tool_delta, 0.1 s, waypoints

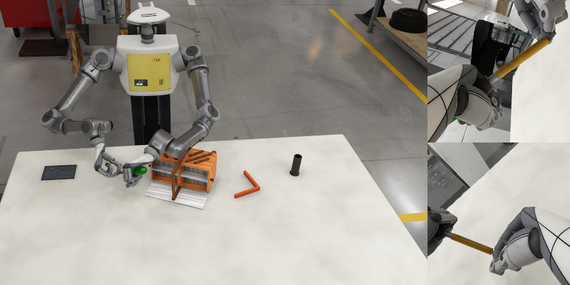R -344 1176 1320, 84 49 -23, -46 42 -78, 0, tips 19 46 123, 19 57 124, 7 47 75, -11 45 66. L -271 1151 1200, -4 73 -68, 86 37 34, 0, tips 22 -64 115, 22 -41 73, 6 -40 74, -10 -36 68. Base. Camera 1333, 3 60 80, 100 -5 0

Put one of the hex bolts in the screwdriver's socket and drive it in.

R501499499494500498500t501503498i500497498m500500500r500500500 L499500499500500500500t502492494i500492487m501492488r499490491 B500500500
